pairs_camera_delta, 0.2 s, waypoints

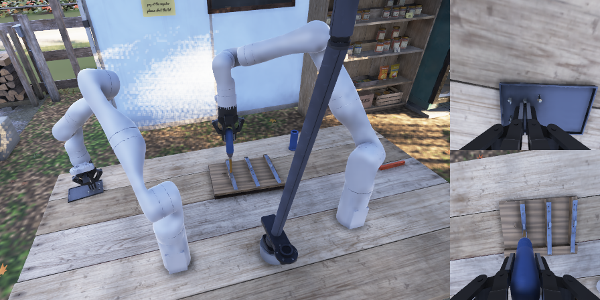R 17 -60 1158, 6 83 55, 99 -11 4, 32. L -606 159 1256, 1 78 62, -90 28 -34, 2. Camera 1596, -5 -83 -56

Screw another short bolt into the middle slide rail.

R: position x=+0 y=+1 z=+1 rotation rx=+0.0 ry=+0.0 rz=+0.1 grip=-10 | L: position x=+0 y=-1 z=-1 rotation rx=+0.1 ry=+0.0 rz=-0.1 grip=-1
